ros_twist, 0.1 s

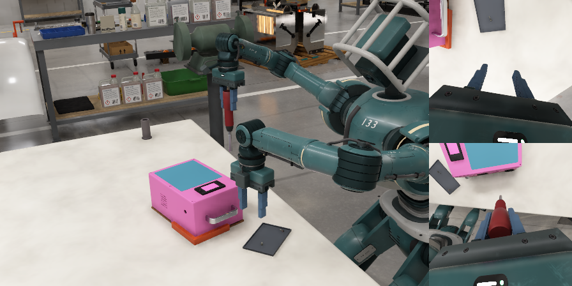R 418 -340 327, 2 2 -100, 50 -87 -1, 34. L 460 111 190, 0 0 -100, -53 85 0, 55. Base. Camera 743 1203 833, -16 -91 -38, -98 19 -5

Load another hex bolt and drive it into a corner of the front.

right_twist: {linear: {x: 0.000, y: 0.000, z: 0.000}, angular: {x: 0.00, y: 0.00, z: 0.00}}
right_gripper: {position: 0.000}
left_twist: {linear: {x: 0.000, y: 0.000, z: 0.000}, angular: {x: 0.00, y: 0.00, z: 0.00}}
left_gripper: {position: 0.055}
cmd_vel: {linear: {x: -0.039, y: 0.103}, angular: {z: 0.06}}
